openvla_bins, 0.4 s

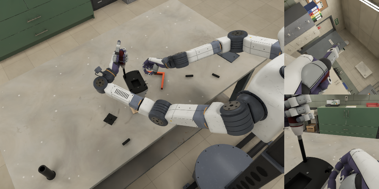R 17 -118 1250, -55 68 48, -58 -73 36, 0, tips 18 41 106, 19 52 107, 6 44 68, -10 42 60, -21 40 55. L -50 -209 1115, 93 -36 -5, 30 85 -44, 0, tips 69 -94 79, 22 -38 76, 5 -34 70, -11 -30 64, -29 -43 73. Base. Camera 1165, -6 -58 -81

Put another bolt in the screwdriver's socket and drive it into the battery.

128 128 128 128 128 128 0 128 128 128 128 128 128 128 128 128 128 128 128 128 128 128 129 130 130 128 128 128 0 128 128 128 128 128 128 128 128 128 128 128 128 128 128 128 128 128 128
